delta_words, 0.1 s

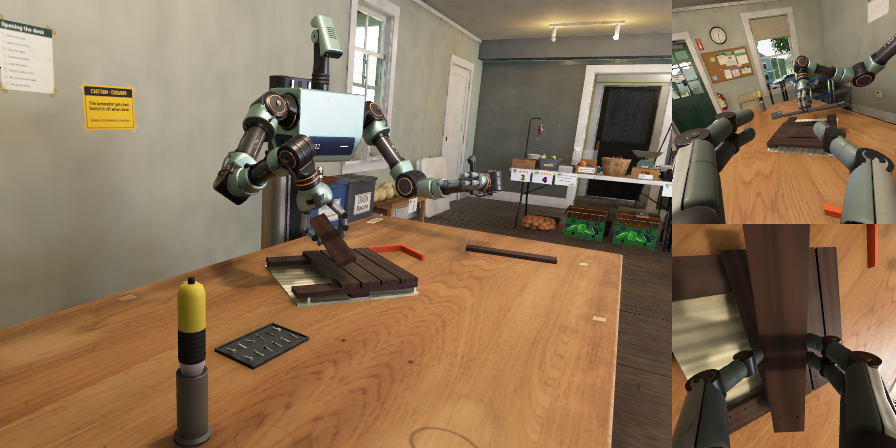R -2 288 1189, 37 89 24, 89 -42 19, 41, tips 0 -29 145, 12 29 146, -12 29 146. L 360 159 1423, -72 -5 -69, -68 27 69, 66, tips 0 42 145, 12 -41 147, -12 -40 146. Base. Camera 1168, 1 21 98, 100 -5 0

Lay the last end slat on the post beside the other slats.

R left 36 down 23 near 24 tipnear 8 ccw 5 tipleft 4 close 15t500521493i500482496m500482496 L right 0 open 1t500500500i500500500m500500500 B500500500
